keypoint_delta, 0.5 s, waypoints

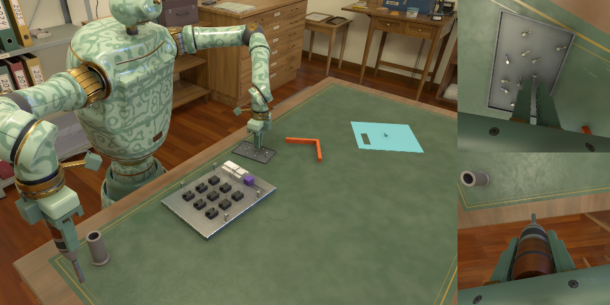R -301 487 438, 0 100 0, 80 0 -60, 38. L 109 743 1134, 0 100 0, 50 0 87, 9. Base. Camera 775, 0 57 82, 100 1 0

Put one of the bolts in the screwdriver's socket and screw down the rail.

R500499500508499495492499507 L501518499503501503499501496
